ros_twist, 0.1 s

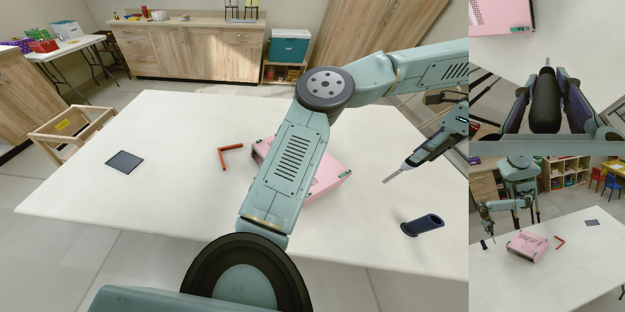R 584 -461 261, -4 0 -100, 52 -85 -2, 32. Base. Camera 234 10 577, 65 9 -75, 13 -99 0

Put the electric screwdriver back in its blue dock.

twist: {linear: {x: -0.161, y: -0.154, z: 0.001}, angular: {x: -0.02, y: 0.00, z: -0.52}}
gripper: {position: 0.000}
cmd_vel: {linear: {x: 0.000, y: 0.000}, angular: {z: 0.00}}
